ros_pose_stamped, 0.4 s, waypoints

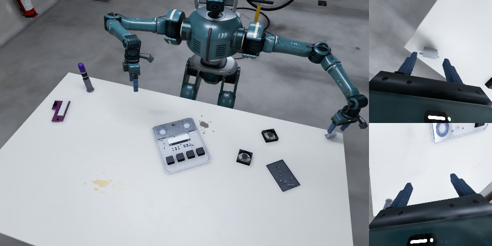R 435 -299 268, 24 0 -97, 79 59 19, 94. L 261 730 73, 0 0 -100, 49 -87 0, 64. Base. Camera 1256 210 1136, -59 -18 -78, -29 96 0
right_pose: {position: {x: 0.4353, y: -0.2994, z: 0.2677}, orientation: {x: 0.450, y: 0.885, z: 0.054, w: 0.108}}
right_gripper: {position: 0.0936}
left_pose: {position: {x: 0.2614, y: 0.7304, z: 0.0729}, orientation: {x: -0.968, y: -0.252, z: 0.001, w: 0.000}}
left_gripper: {position: 0.0642}
base: {forward: 0.0000, left: 0.0000, turn_left: 0.000}

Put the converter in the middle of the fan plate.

left_pose: {position: {x: 0.2606, y: 0.7299, z: 0.0338}, orientation: {x: -0.968, y: -0.252, z: 0.001, w: 0.000}}
